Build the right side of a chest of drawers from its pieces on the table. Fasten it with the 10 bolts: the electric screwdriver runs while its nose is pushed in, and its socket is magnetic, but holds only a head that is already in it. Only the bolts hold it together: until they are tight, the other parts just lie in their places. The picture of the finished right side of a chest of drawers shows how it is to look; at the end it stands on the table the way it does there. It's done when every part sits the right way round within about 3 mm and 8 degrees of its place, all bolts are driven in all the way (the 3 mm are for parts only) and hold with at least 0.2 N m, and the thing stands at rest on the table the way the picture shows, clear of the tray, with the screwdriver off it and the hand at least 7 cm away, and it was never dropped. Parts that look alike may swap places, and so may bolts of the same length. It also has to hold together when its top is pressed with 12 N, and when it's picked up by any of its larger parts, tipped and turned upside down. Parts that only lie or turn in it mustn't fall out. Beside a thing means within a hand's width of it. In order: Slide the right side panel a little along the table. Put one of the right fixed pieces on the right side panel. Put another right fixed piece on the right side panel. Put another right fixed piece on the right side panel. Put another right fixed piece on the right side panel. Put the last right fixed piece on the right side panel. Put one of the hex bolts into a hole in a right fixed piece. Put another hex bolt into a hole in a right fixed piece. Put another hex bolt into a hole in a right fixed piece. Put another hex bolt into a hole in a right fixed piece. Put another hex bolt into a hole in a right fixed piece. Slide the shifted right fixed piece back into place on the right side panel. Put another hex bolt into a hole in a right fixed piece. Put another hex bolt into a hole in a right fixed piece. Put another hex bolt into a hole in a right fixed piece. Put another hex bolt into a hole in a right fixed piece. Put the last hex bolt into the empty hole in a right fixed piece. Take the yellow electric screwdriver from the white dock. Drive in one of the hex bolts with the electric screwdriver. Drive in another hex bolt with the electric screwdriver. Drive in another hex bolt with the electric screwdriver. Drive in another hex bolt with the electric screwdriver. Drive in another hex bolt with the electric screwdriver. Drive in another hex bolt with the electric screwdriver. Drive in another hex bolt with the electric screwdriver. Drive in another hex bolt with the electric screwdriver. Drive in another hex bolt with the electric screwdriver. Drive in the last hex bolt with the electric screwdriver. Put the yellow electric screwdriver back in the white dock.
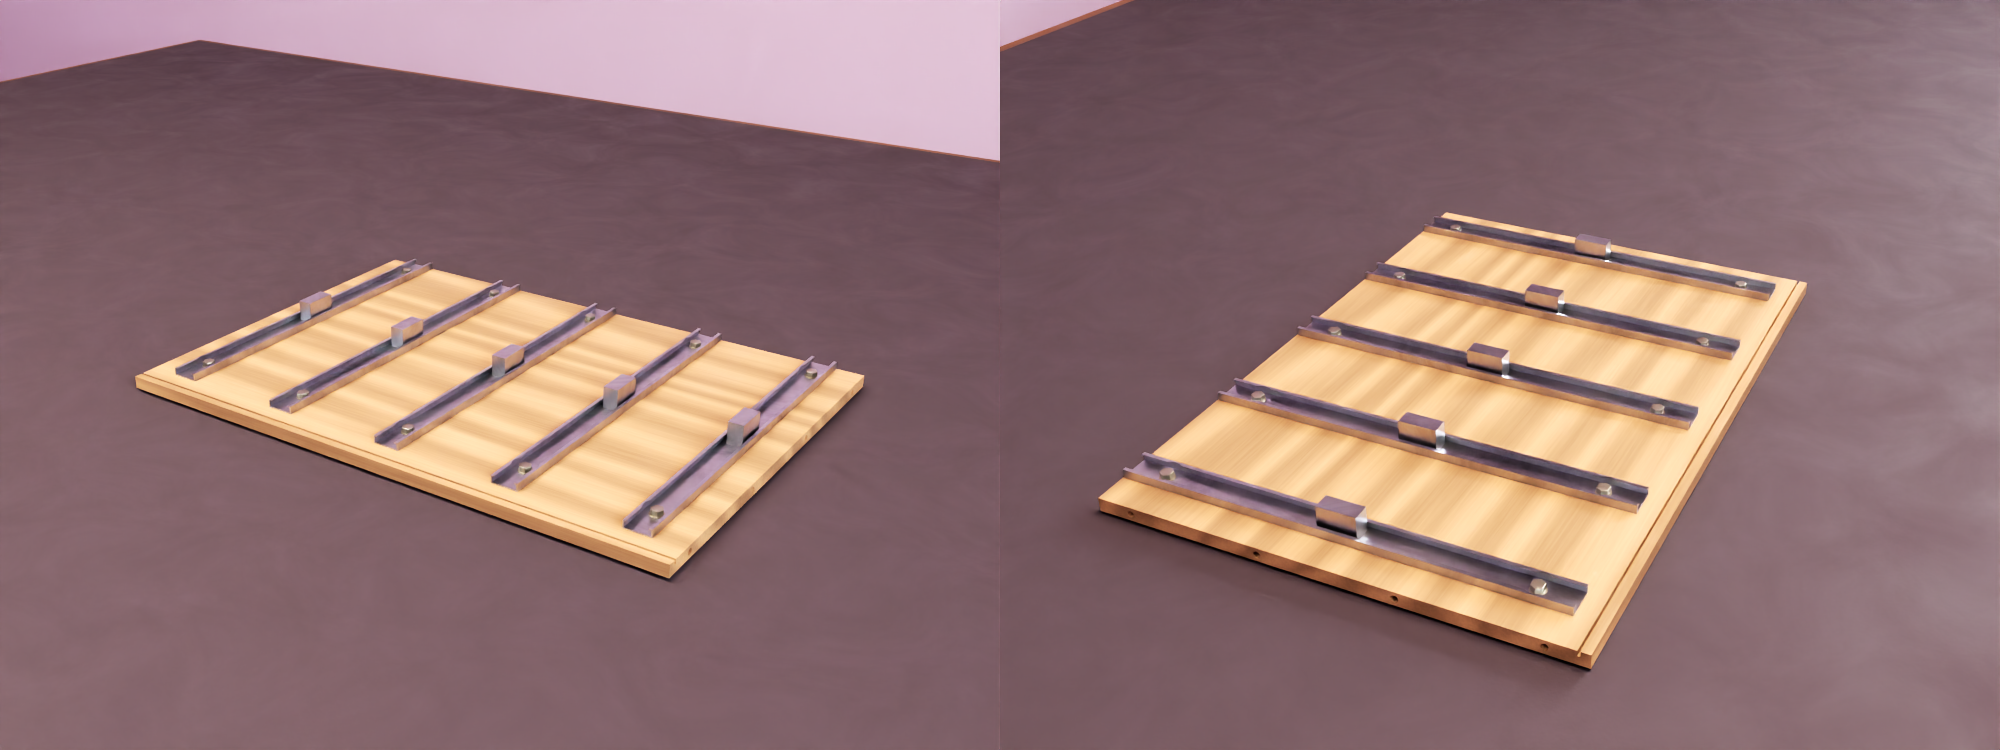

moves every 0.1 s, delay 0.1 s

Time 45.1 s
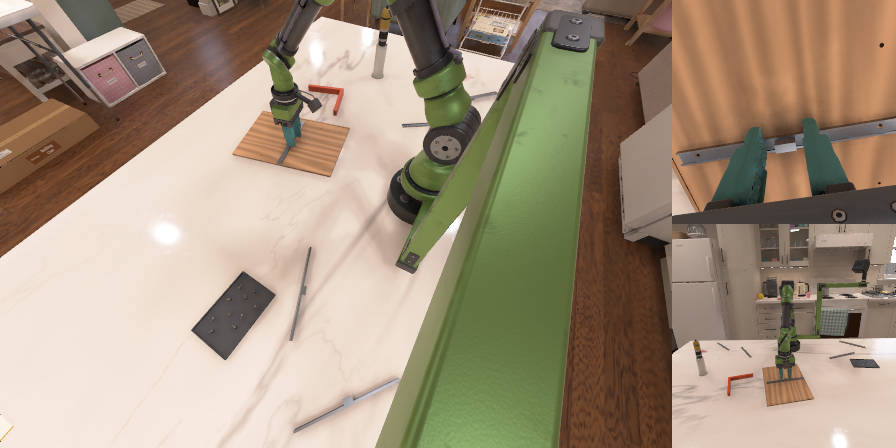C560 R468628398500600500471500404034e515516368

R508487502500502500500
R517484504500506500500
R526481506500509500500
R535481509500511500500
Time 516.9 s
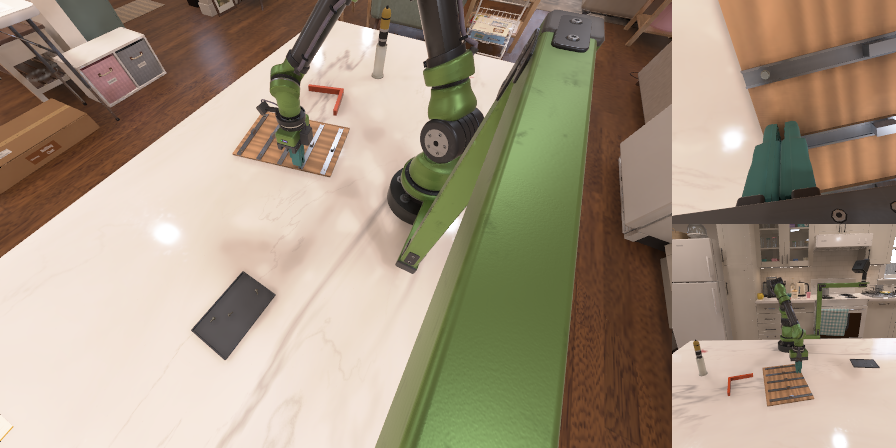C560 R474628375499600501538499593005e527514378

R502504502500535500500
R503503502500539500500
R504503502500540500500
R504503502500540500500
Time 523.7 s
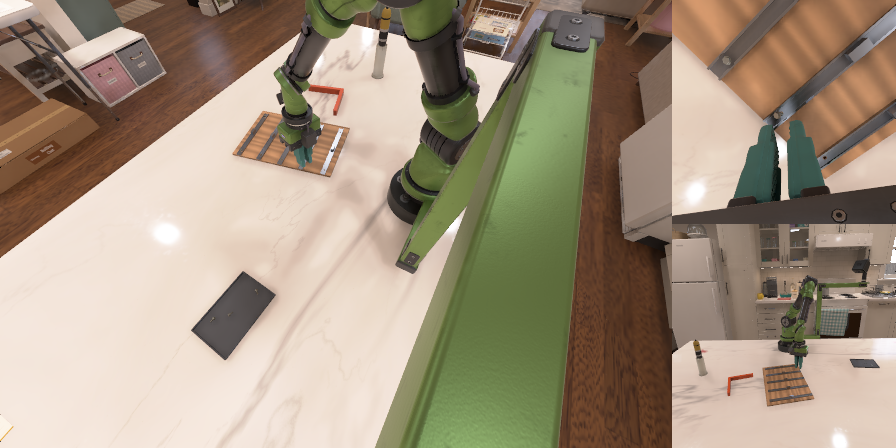C560 R479624371499600501575500566013e517513329

hold
R500500500
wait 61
R500499500500498500500
R499498499500495500500
R498497499500488500500
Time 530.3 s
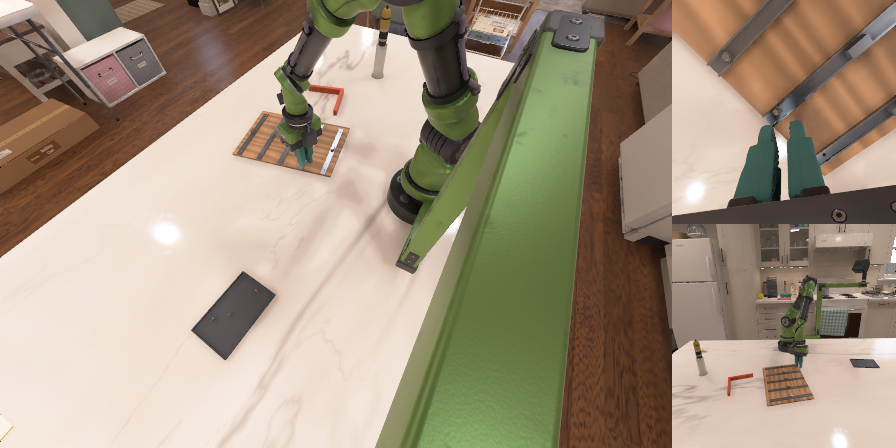C560 R479623371499600501573500568013e517512329

R497497499499479500500
R497497498499470500500
R496498496500462500500
R496499496500458500500
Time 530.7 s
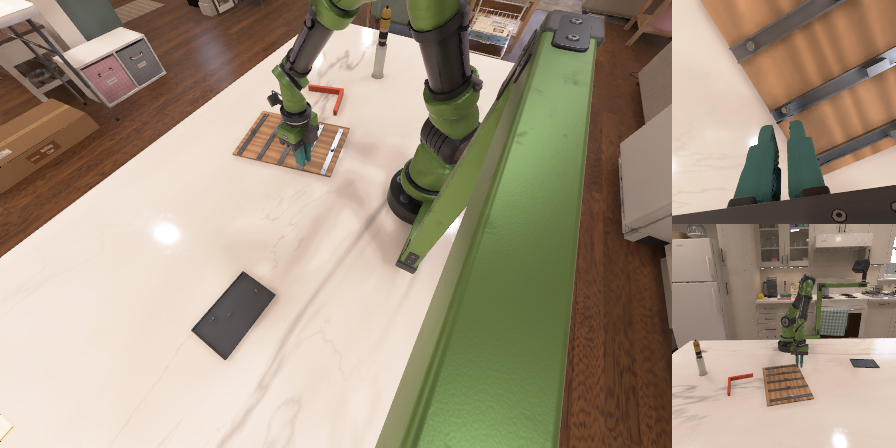C560 R478622371499600500552500586013e519511332

R498500497500457500500
R499499497500457500500
R500499496500456500500
R500500496500456500500
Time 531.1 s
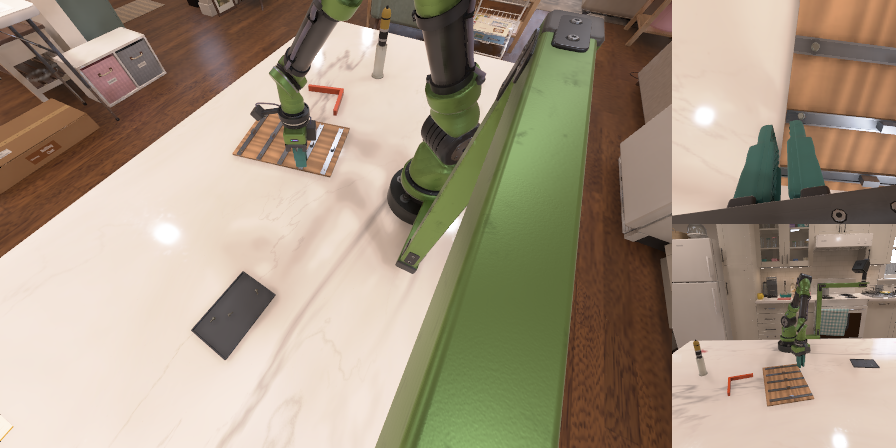C560 R477622369499600500492500600013e521509337

R502500496499456500500
R503500496499456500500
R503501497500456500500
R503501498500457500500
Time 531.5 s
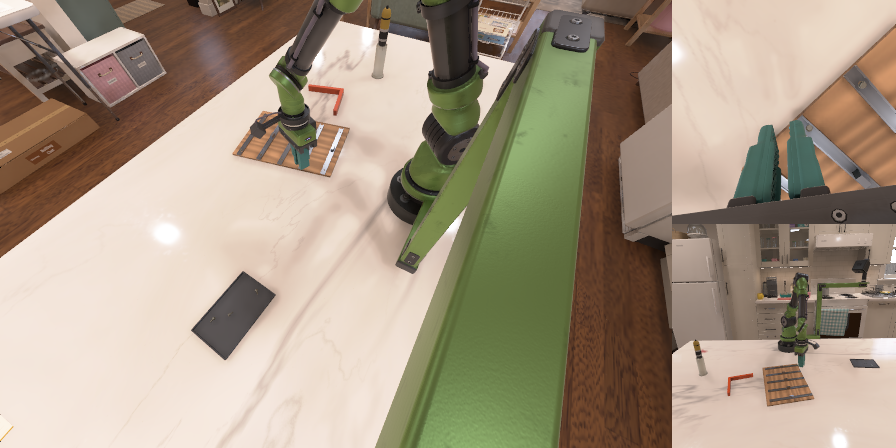C560 R477622367499600499427500568013e524507342

R503500499500457500500
R503500500499456500500
R503500500499456500500
R503500501500456500500
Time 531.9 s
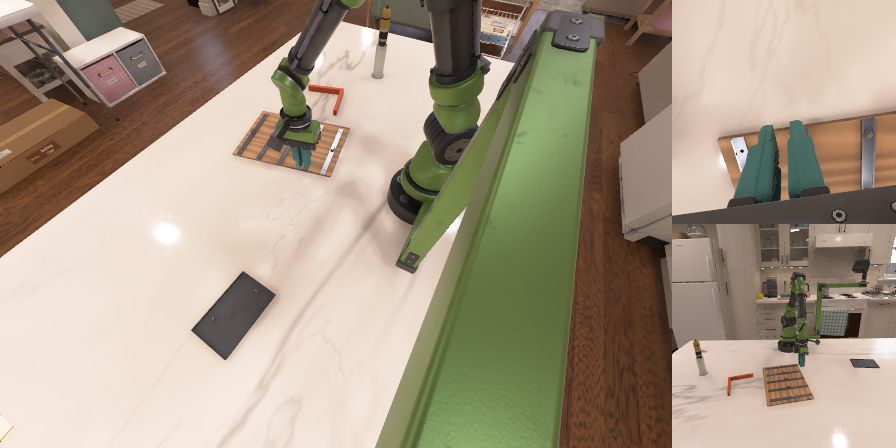C560 R479622367500600499402500519013e525507345

R503500502500456500500
R503500503499456500500
R503500504499456500500
R502500505499457500500
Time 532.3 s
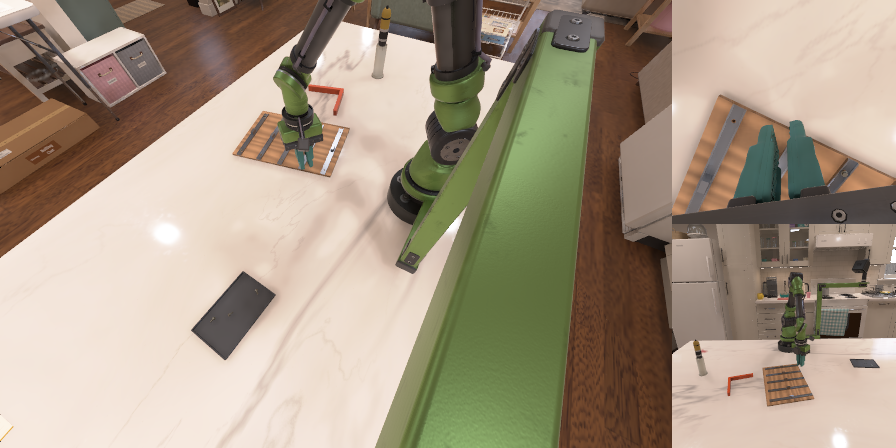C560 R480622368501600498414500448013e527506349

R501500505500457499500
R500501505500456499500
R499501506499456499500
R498501507499456498500
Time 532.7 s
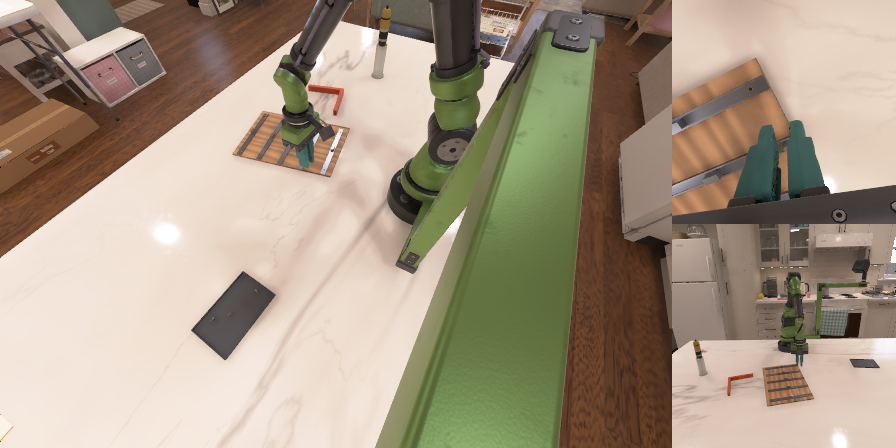C560 R481622370503600499463500407013e526507353

R496501508500456498500
R496503508501458497500
R496504508501461497500
R495506506501468497500
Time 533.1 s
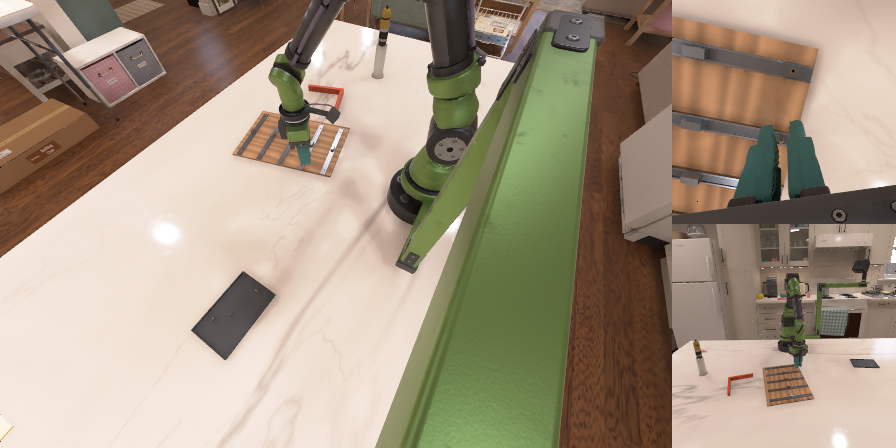C560 R479623373506600502524501403013e524508356

R496508505501476497500
R497508503501486498500
R499507501501494499500
hold
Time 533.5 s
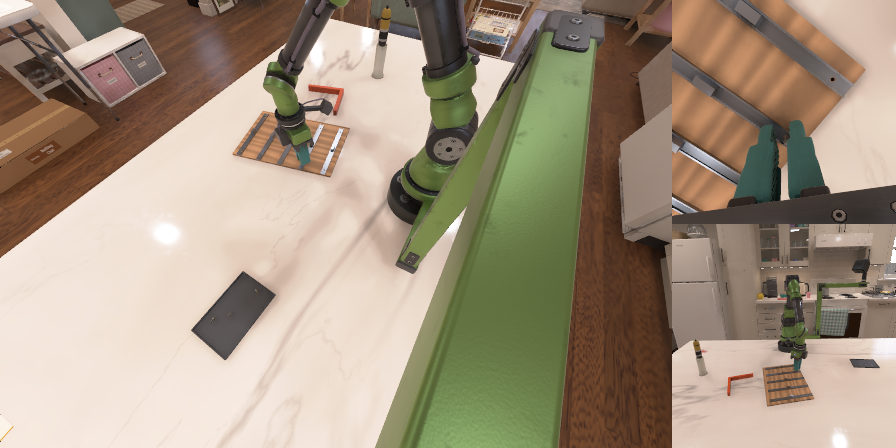C560 R478626375509599505552500414013e521510357

R500502500
hold
hold
hold
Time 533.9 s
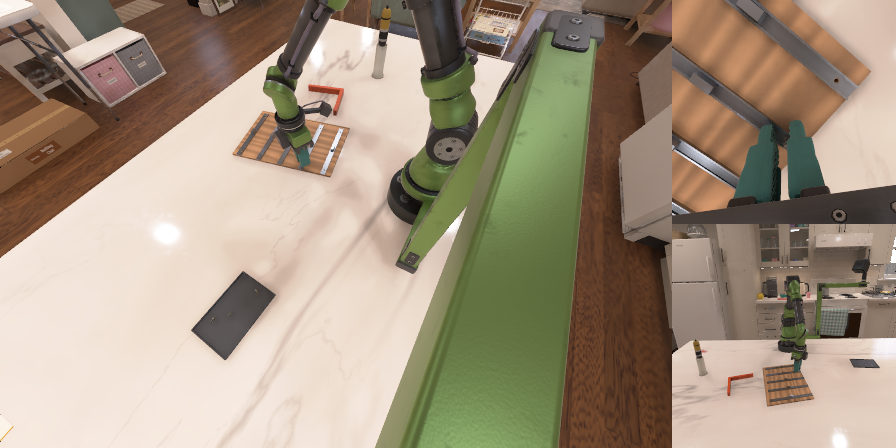C560 R478627375509599506553500415013e520510357

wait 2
R500501500
R500502500
R500503501
hold
R500501500
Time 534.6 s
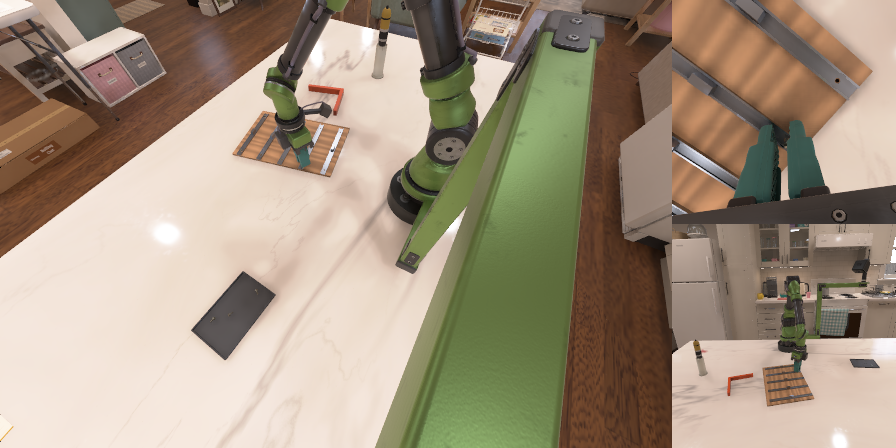C560 R477628375509599506553500415013e519511357

hold
hold
R501501500500500500497
hold
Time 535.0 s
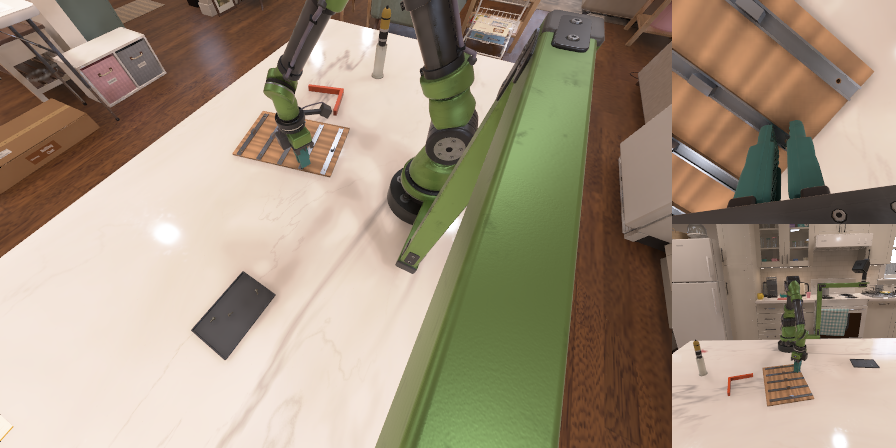C560 R477628375509599506553500415013e519511357

hold
R500501500500500500497
hold
R500501500
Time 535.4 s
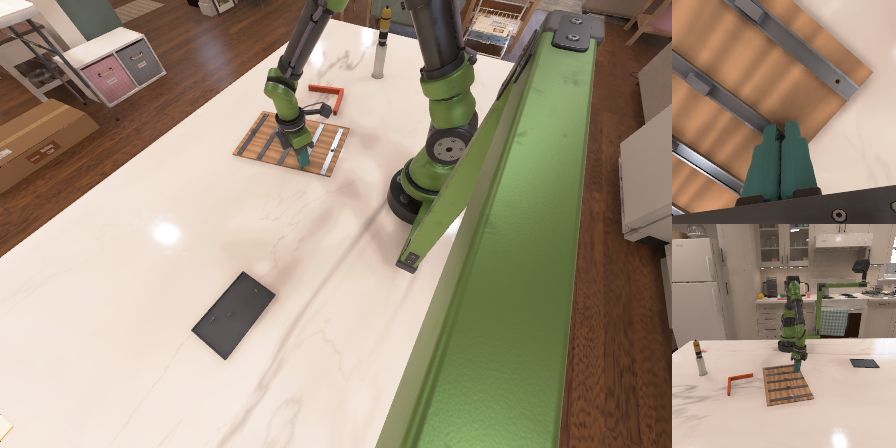C560 R478628375509599506553500415005e519511358

hold
R500501500500500500497
hold
hold
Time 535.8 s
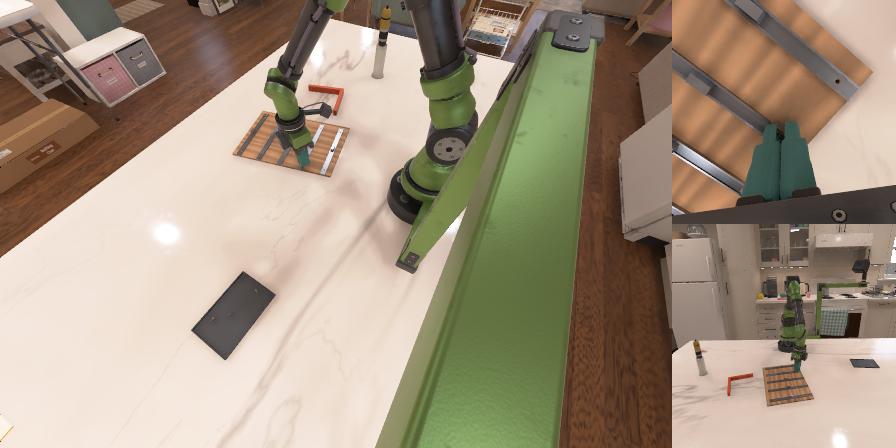C560 R478628375509599506553500415005e519511358

R500501500500500500507
hold
hold
hold
hold
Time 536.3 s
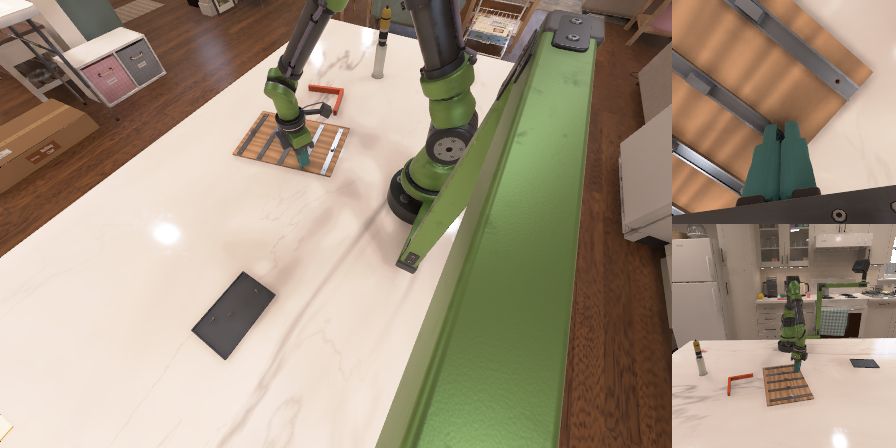C560 R478628375509599506553500415005e519511358

R500500500
R499499500
R498497499
R498494499
R499491499
R499490500
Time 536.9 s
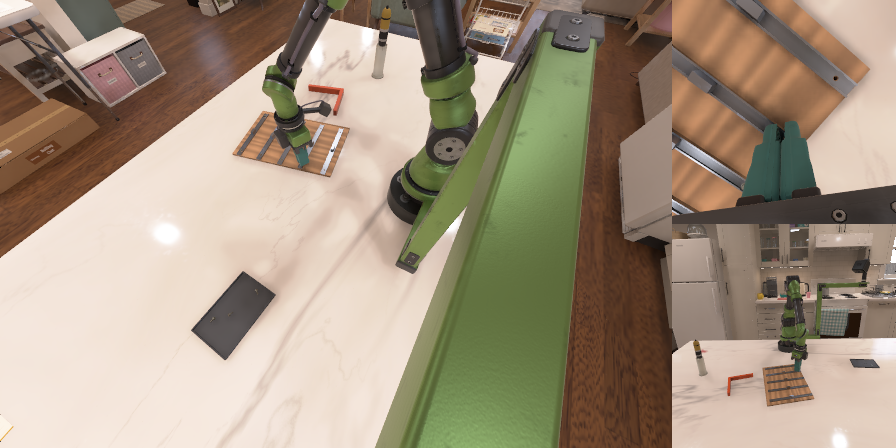C560 R477626375509599506553500415005e520510357

R499491500
R499494500
hold
R500499500
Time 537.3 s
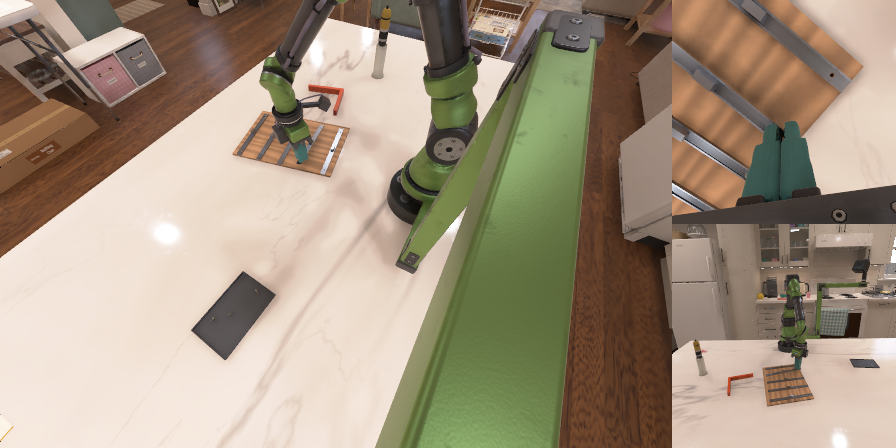C560 R477623375509599506553500415005e522509356

hold
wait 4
R500498500500499500500
R499495502501497498500
R498492504504494495500
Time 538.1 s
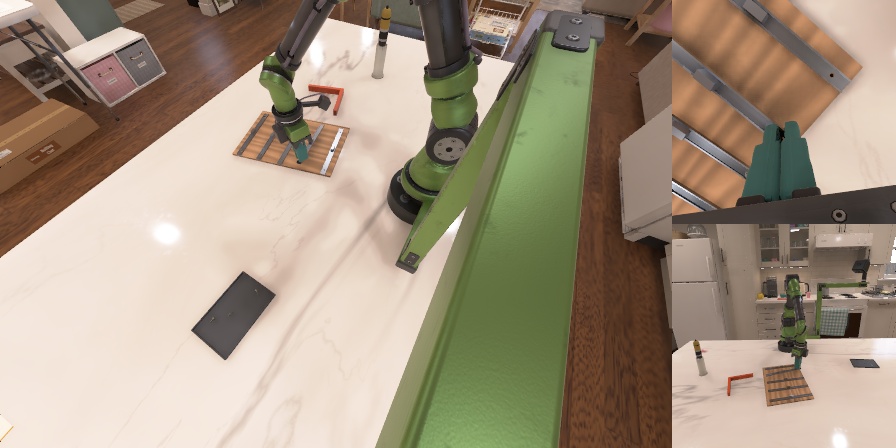C560 R477622375509599506554500416005e522509356

R497492506506490491500
R496494509509485488500
R495497512513481486500
R494499513516478485500
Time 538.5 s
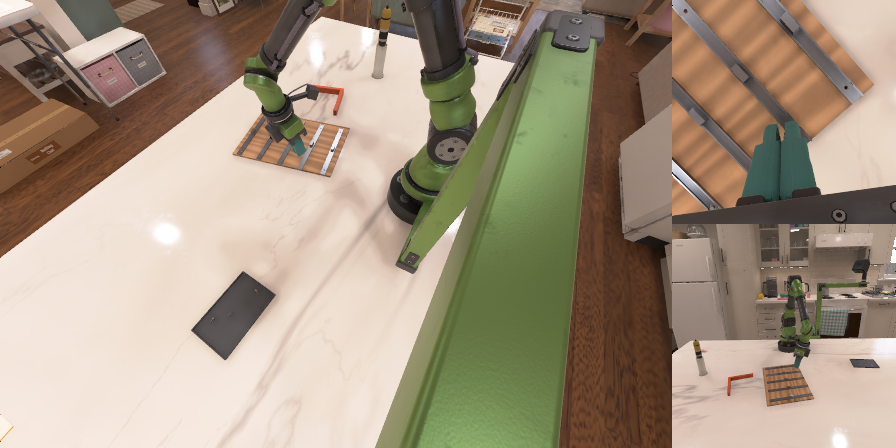C560 R475619378521596519568500426005e519510355

R494499513517477486500
R494500512518478488500
R494502511519479490500
R495506510517481492500
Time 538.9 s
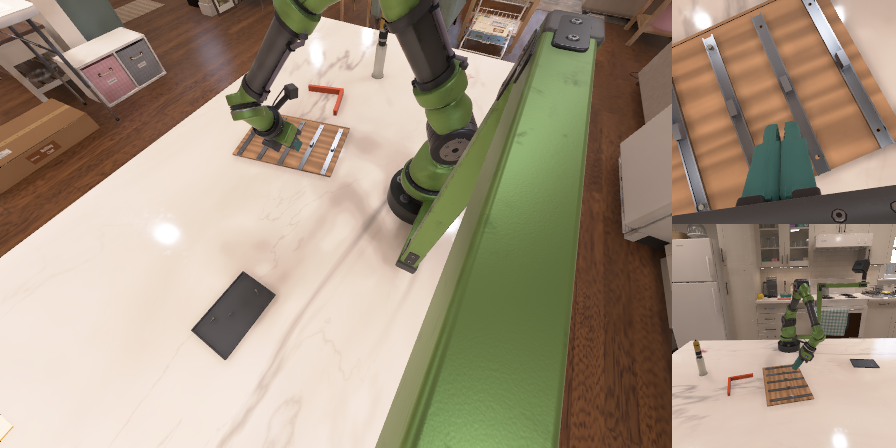C560 R473619383527582550588501452005e511515349

R496510508514484494500
R497512505509490496500
R499513502505495498500
R500511500502497500500
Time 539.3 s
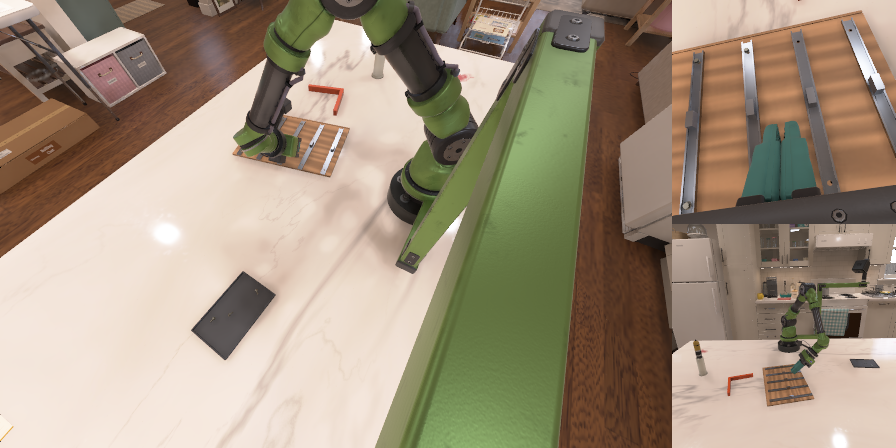C560 R471624386521569569596500471005e503521341

R501509499501499500500
R501505500
R500502500
R500501500
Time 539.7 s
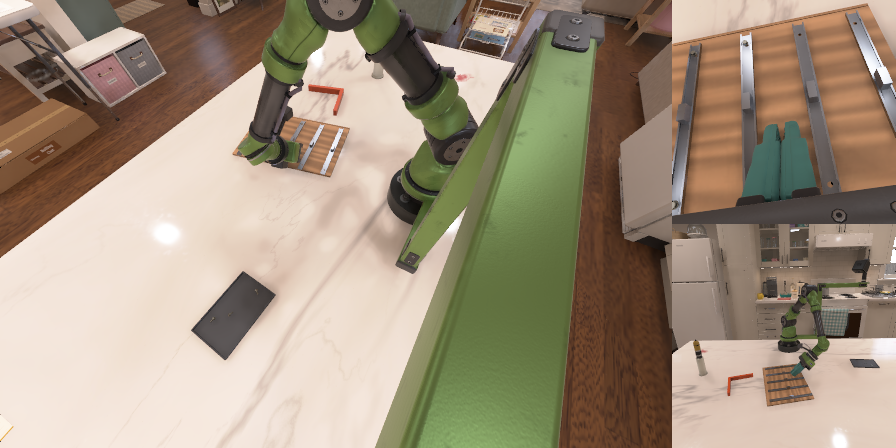C560 R471627386521568570596500472005e502523341

hold
hold
hold
hold
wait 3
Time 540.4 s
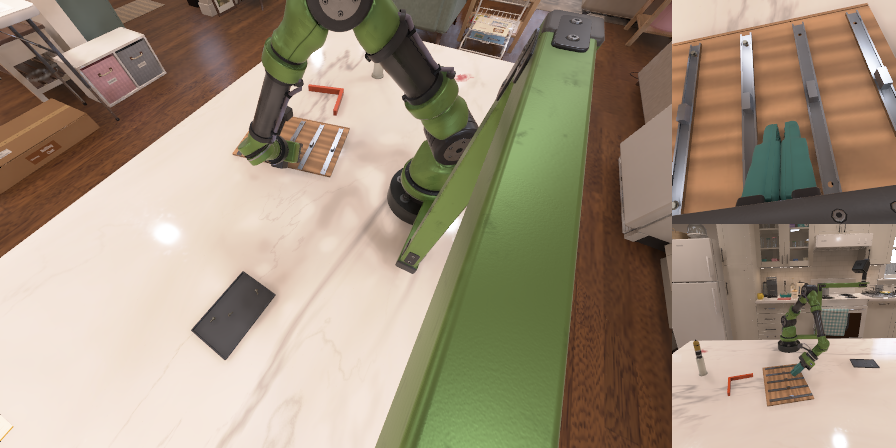C560 R471627386521568570596500472005e502523341

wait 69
R500501500500500500515
R500501500500500500506
hold
hold
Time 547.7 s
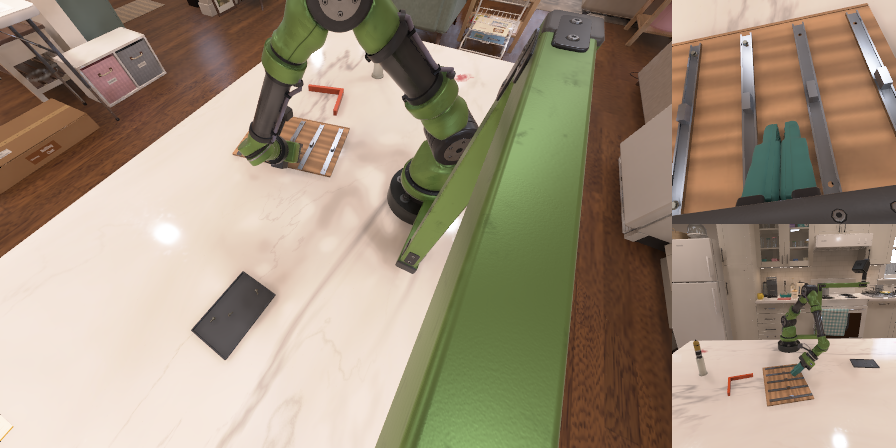C560 R471627386521568571596500472005e501523341

hold
hold
hold
R500499500502500499500e498502493
R500498499506500498500
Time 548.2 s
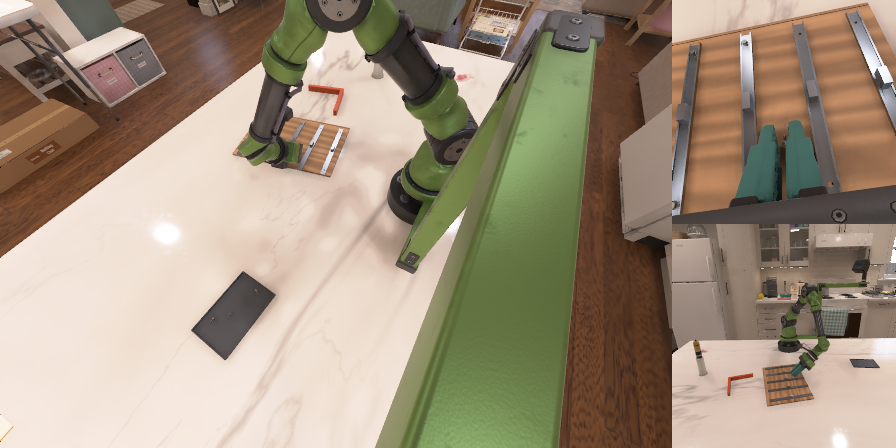C560 R471627386521567571596500472011e501523340

R499497498511500497500
R498496497516500495511
R498496495519500494500
R498497495520500494500
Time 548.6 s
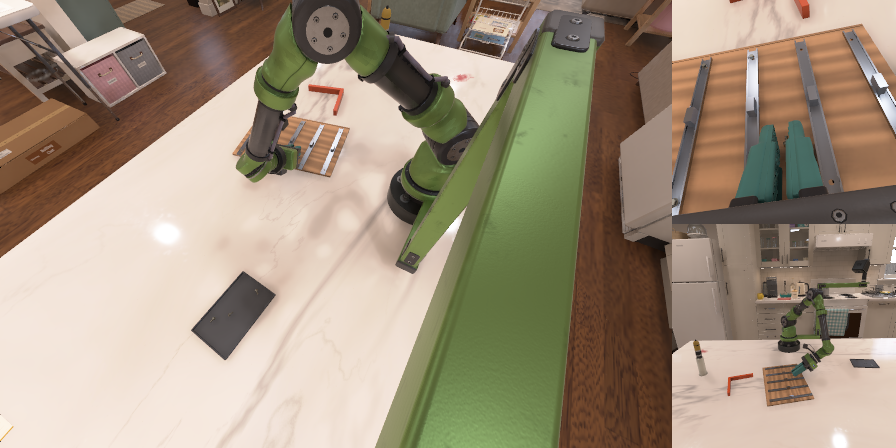C560 R471625385524552582596500472011e498528334

R499499496518500495500
R499500497514500496500
R500500498509500498500
R500500500505500499500
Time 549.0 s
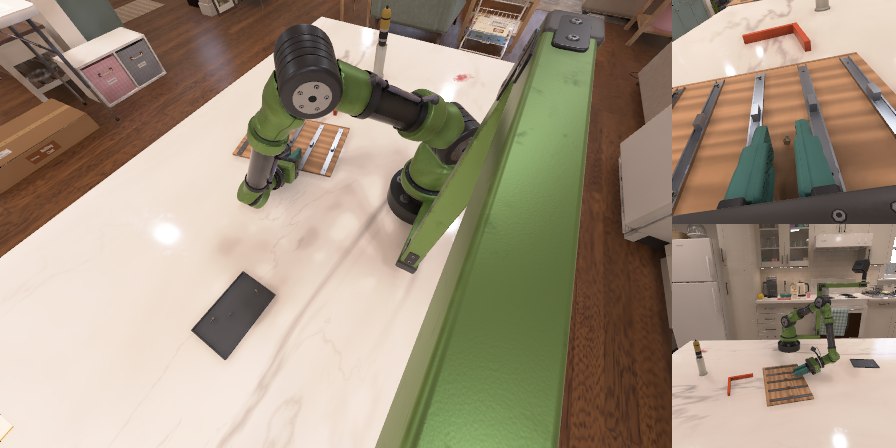C560 R470625383527530591596500471022e492539323

R500501500502500499500
hold
R500500500
hold
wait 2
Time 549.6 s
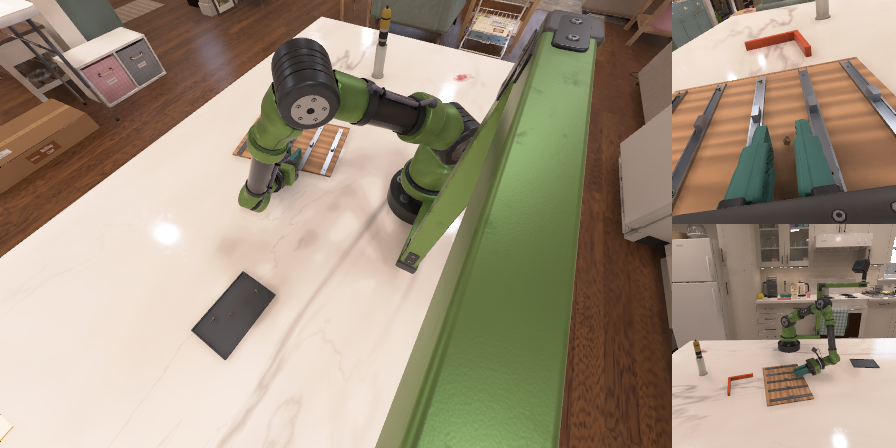C560 R470625383528527592596500471022e491542322

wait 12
R500500500500500500493
R500500501
R500501501500501500500
R501501503
R501502504500502500500
R501501504500502500500
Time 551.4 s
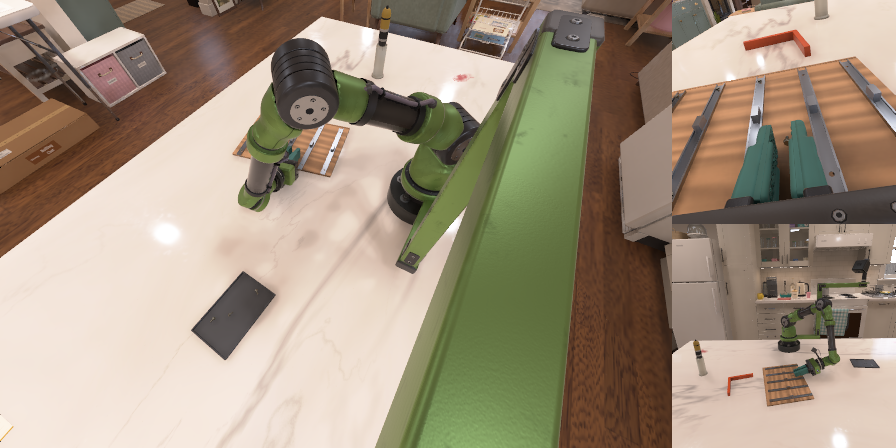C560 R470626384528527592596500471015e491542322

R501501504
R501500503
R501500502
R500500501
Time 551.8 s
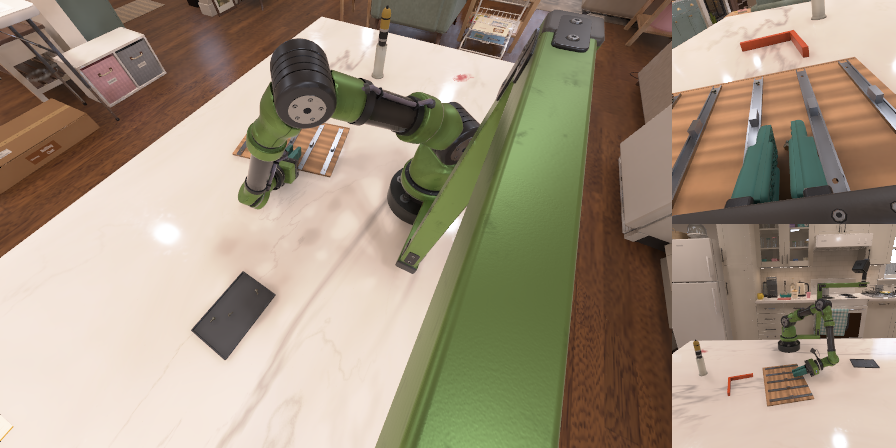C560 R471626385530527591595500469015e490543323

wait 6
R500500500500500500493
hold
hold
hold
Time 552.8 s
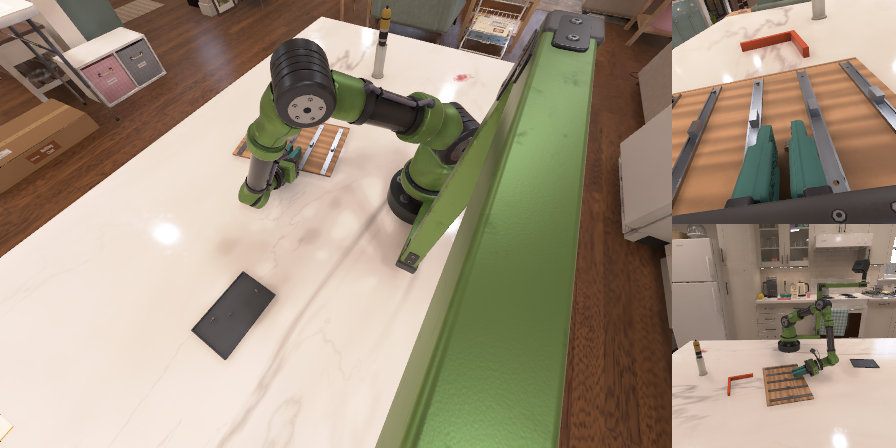C560 R471626386530527591595500469007e490543323

R500500500500500500497
hold
hold
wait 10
R500497501
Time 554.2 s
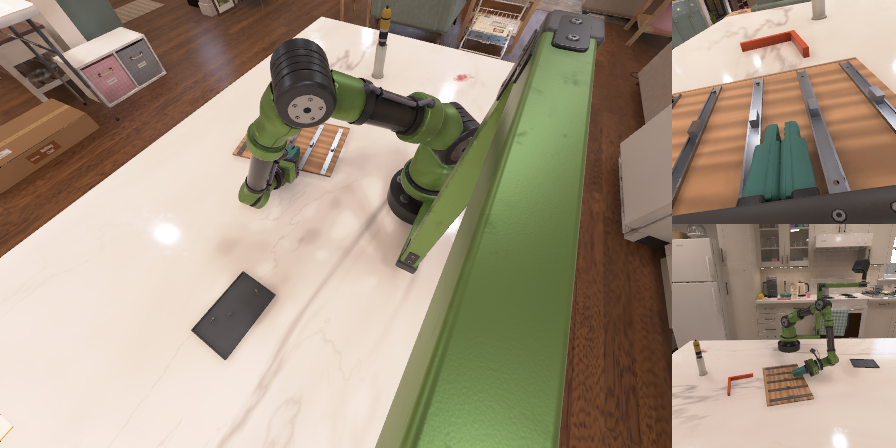C560 R471626386530527591595500469005e490543323

R500494501
R501490501499500501500
R502486500497500501500
R503485500492499502500
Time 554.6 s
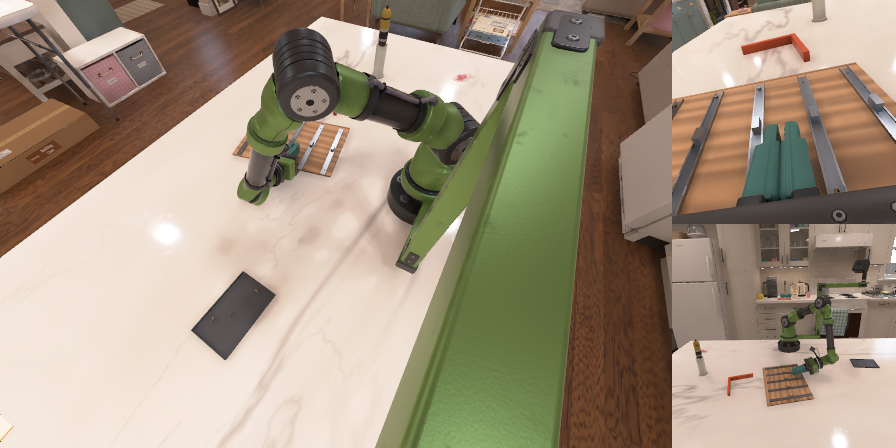C560 R471623386530529591595500469005e491540324

R503487499487498504500
R504491498482497506500
R505495497478495506500
R506497496476493506500
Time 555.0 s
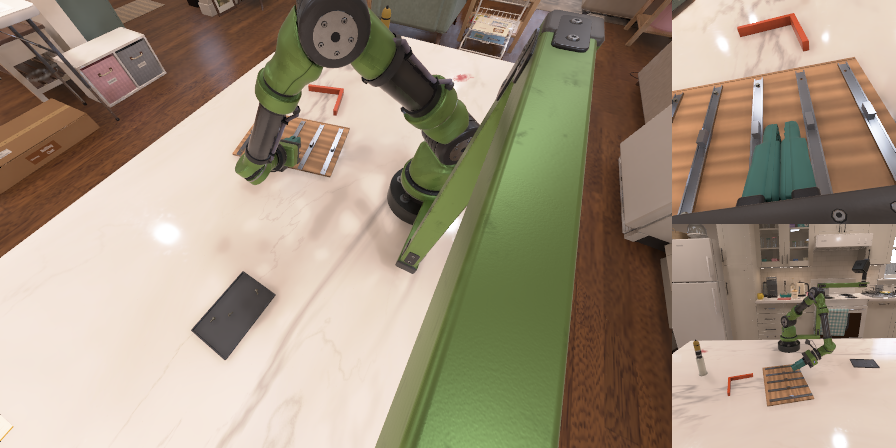C560 R473618386524549584596500473005e499527330

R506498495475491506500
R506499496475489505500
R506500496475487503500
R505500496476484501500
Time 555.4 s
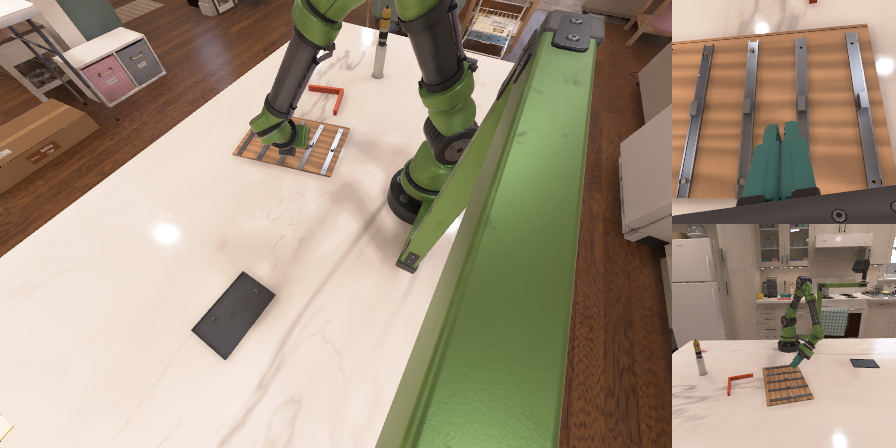C560 R475617384508577563599500487005e515512341

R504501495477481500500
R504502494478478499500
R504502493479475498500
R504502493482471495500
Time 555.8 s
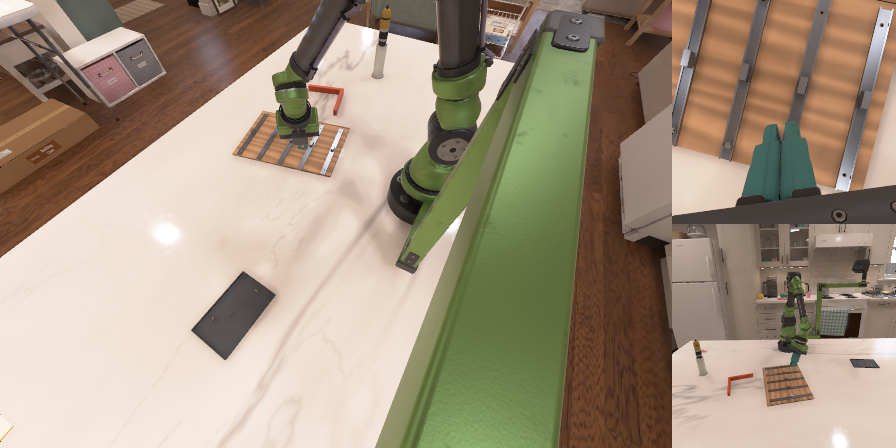C560 R478618381493595530598500522005e531505352

R503502492484467494500
R503503491487464493500
R503504490490462493500
R502504491493466494500
